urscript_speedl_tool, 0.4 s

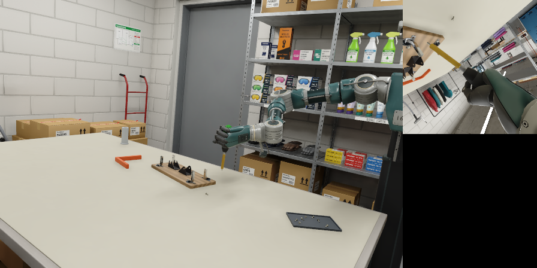R 67 204 1167, -81 -10 57, -56 39 -73, 0, tips 35 64 103, 20 38 67, 6 37 67, -9 34 61, -22 32 58. Base. Camera 420, 2 18 98, 100 -9 0

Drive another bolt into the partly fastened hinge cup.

speedl(in_tool([0.054, -0.033, 0.116, 0.37, 0.05, 0.29]), a=5)
rq_move(255)
set_thumb([0.000, 0.000, 0.000])
set_index([0.000, 0.002, 0.002])
set_middle([0.000, 0.000, 0.000])
set_ring([0.000, 0.000, 0.000])
set_little([0.000, 0.000, 0.000])
set_base([0.000, 0.000, 0.000])
